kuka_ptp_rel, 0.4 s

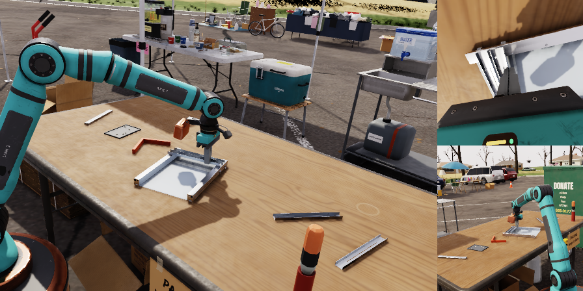R joints 28 19 91 2 68 -137, 747 -363 47, 3 0 -100, -95 -32 -3, 0. Base. Camera -195 -1197 659, 70 59 -40, 66 -74 8

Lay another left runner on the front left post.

PTP_REL {A1 -0.02, A2 0.28, A3 0.47, A4 0.01, A5 -0.74, A6 0.00}
GRIP(0.3)
